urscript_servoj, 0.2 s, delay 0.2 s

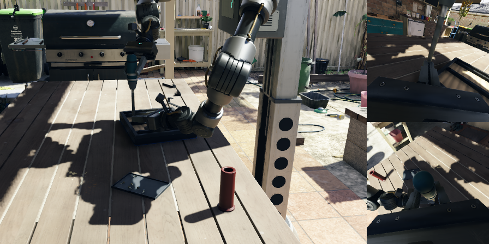R joints 87 -1 -109 96 -23 -28 -73, 507 196 285, 33 70 -63, 90 -43 0, 36. L joints 36 44 -109 91 54 -3 -127, 497 202 109, 81 -57 -16, -57 -82 0, 2. Torso joints 854. Base. Camera 453 1439 543, -10 -93 -34, -99 10 2
servoj([1.5121, -0.0123, -1.9076, 1.6707, -0.4033, -0.4833, -1.2691]) # right
rq_move(172) # right
servoj([0.6201, 0.7750, -1.9106, 1.5961, 0.9482, -0.0453, -2.2162]) # left
rq_move(250) # left
set_torso([0.854])
set_base([0.000, 0.000, 0.0000])

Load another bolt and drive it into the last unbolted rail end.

servoj([1.5016, -0.0134, -1.9153, 1.6673, -0.3926, -0.4905, -1.2805]) # right
rq_move(254) # right
servoj([0.5542, 0.7199, -1.8740, 1.4700, 1.0560, 0.0829, -2.1802]) # left
rq_move(244) # left
set_base([0.000, 0.000, -0.0001])
